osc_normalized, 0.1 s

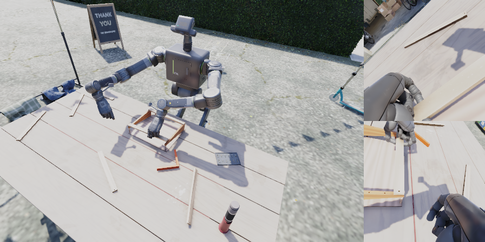R 560 -251 127, -29 -2 -96, 48 86 -16, 28, tips 17 17 107, 16 76 108, 6 44 74, -10 40 66, -21 39 60. L 522 62 72, 0 3 -100, -100 2 0, 12, tips 17 -28 107, 18 -64 108, 6 -45 63, -10 -43 56, -22 -41 51. Base. Camera 1210 611 948, -68 -35 -65, -50 87 5

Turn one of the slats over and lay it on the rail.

[0.000, 0.000, 0.000, 0.000, 0.000, 0.000, 0.42, 0.000, 0.000, 0.000, 0.000, 0.000, 0.000, 0.000, 0.000, 0.000, 0.000, 0.000, 0.000, 0.000, 0.000, 0.000, 0.002, -0.003, -0.001, 0.000, 0.000, 0.000, 1.00, 0.000, 0.013, 0.006, 0.000, -0.013, 0.006, 0.000, 0.000, 0.000, 0.000, 0.000, 0.000, 0.000, 0.000, 0.000, 0.000, 0.000, 0.000]
